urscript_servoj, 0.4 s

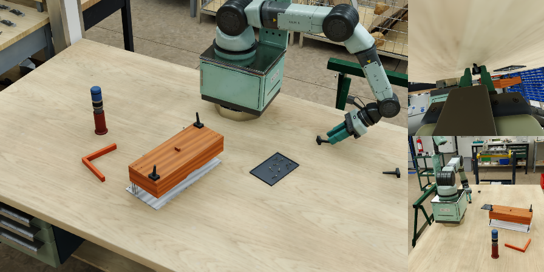R joints -92 77 0 72 -17 79 -12, 51 383 26, 33 -68 -65, 90 43 0, 24. Camera 1664 733 1239, -70 -38 -61, -47 88 0
servoj([-1.6104, 1.3386, -0.0087, 1.2520, -0.3042, 1.3812, -0.2144])
rq_move(191)

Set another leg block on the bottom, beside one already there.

servoj([-1.5914, 1.2825, 0.0029, 1.3517, -0.3077, 1.2499, -0.2113])
rq_move(202)
